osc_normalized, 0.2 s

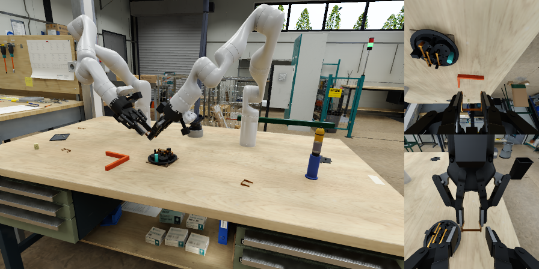R 533 -55 178, 0 74 -67, 100 0 0, 50. L 533 -6 163, 0 -65 -76, 100 0 0, 34. Camera 1278 377 410, -93 -24 -29, -26 96 3

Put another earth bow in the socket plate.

[0.000, 0.015, -0.012, -0.004, -0.001, 0.002, -0.16, 0.000, 0.001, 0.000, 0.000, 0.000, 0.000, 1.00]
